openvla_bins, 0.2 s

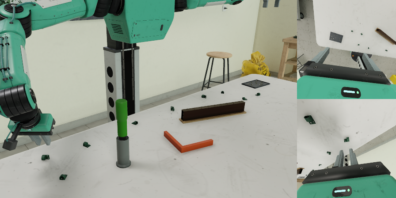R -330 131 825, 0 61 79, -100 0 0, 19. L 617 -473 1323, -1 93 37, -76 23 -61, 110. Base. Camera 500, 0 -93 -36

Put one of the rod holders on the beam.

121 146 132 129 127 127 45 128 128 128 128 128 128 255 128 128 128
